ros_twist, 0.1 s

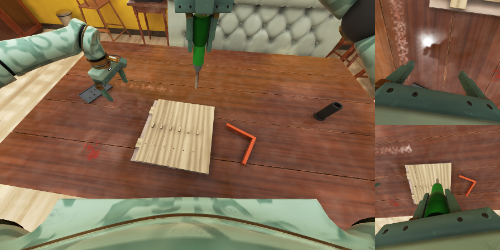R 513 -31 323, -1 0 -100, 0 -100 0, 37. L 597 314 94, 0 1 -100, -95 30 0, 110. Base. Head 0 60. Camera 175 0 499, 50 0 -87, 0 -100 0

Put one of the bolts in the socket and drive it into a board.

right_twist: {linear: {x: 0.000, y: 0.000, z: 0.000}, angular: {x: 0.00, y: 0.00, z: 0.00}}
right_gripper: {position: 0.020}
left_twist: {linear: {x: 0.000, y: 0.000, z: 0.000}, angular: {x: 0.00, y: 0.00, z: 0.00}}
left_gripper: {position: 0.110}
cmd_vel: {linear: {x: -0.023, y: 0.198}, angular: {z: -0.16}}
head: {pan: 0.00, tilt: 0.00}
